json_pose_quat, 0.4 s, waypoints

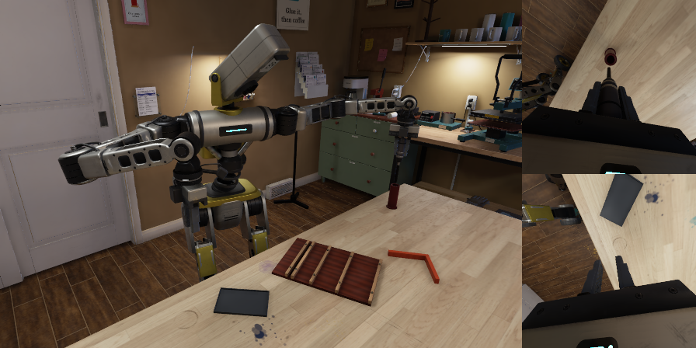R 382 -227 256, 0 0 -100, 99 14 0, 25. L 171 723 270, 1 -1 -100, 78 63 0, 29. Base. Camera 1118 -376 679, -85 39 -36, 42 91 0
{"right": {"position": [0.382, -0.227, 0.256], "rotation": [0.001, 0.655, 0.756, 0.002], "gripper": 0.025}, "left": {"position": [0.171, 0.723, 0.270], "rotation": [0.009, 0.432, 0.902, -0.003], "gripper": 0.029}, "base": [0.000, 0.000, 0.000]}

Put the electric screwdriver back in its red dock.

{"right": {"rotation": [0.000, 0.654, 0.757, 0.001]}, "left": {"position": [0.152, 0.743, 0.275], "rotation": [0.005, 0.385, 0.923, -0.001], "gripper": 0.000}}
